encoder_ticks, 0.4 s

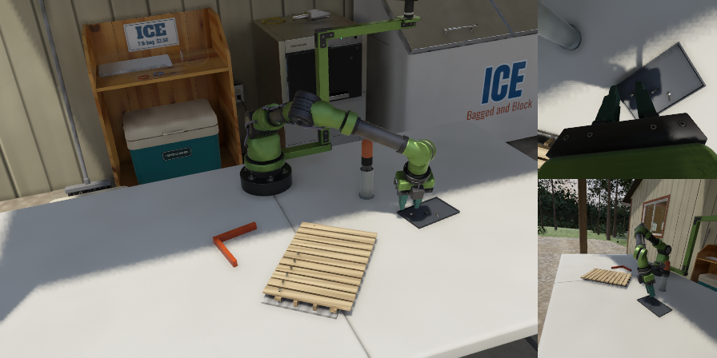R joints -6 61 53 77 -51 85 45, 341 327 800, -37 10 -92, 24 97 1, 30. Camera 1477 -346 1622, -85 20 -49, 27 96 -8
1978,2742,2649,2925,1467,3017,2560,30

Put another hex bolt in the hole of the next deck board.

2150,2800,2719,3015,1672,2840,2786,27
